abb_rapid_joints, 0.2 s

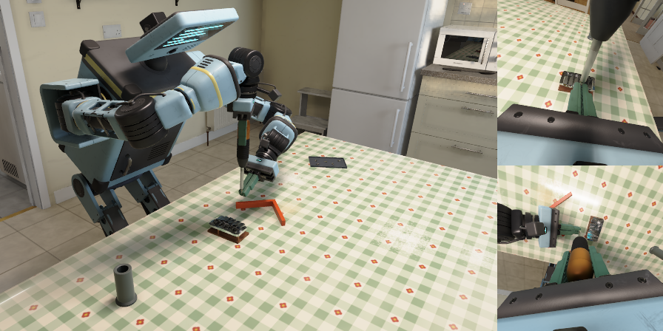R joints 129 12 -71 86 -83 111 48, 493 -20 1037, -1 -1 -100, 49 -87 0, 34. L joints 92 39 -73 107 -79 38 -37, 492 -8 864, 6 -88 -47, -100 -7 0, 2. Torso joints 348. Base. Camera 1109 -866 1429, -52 74 -41, 81 59 3
T_ROB_R: MoveAbsJ [128.6,11.6,-70.9,86.3,-83.2,111.4,47.7], vmax, fine, tool0;
T_ROB_R: g_MoveTo 34.2;
T_ROB_L: MoveAbsJ [92.0,39.0,-73.3,107.1,-79.4,38.4,-37.4], vmax, fine, tool0;
T_ROB_L: g_MoveTo 1.6;
Set_torso [348.1];
Set_base [0.0,0.0,0.0];

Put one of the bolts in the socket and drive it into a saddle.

T_ROB_R: MoveAbsJ [128.7,11.6,-70.8,86.3,-83.1,111.5,47.8], vmax, fine, tool0;
T_ROB_R: g_MoveTo 0.0;
T_ROB_L: MoveAbsJ [92.1,39.1,-73.2,107.2,-79.4,38.5,-37.2], vmax, fine, tool0;
T_ROB_L: g_MoveTo 0.2;
Set_base [0.0,-0.2,0.0];
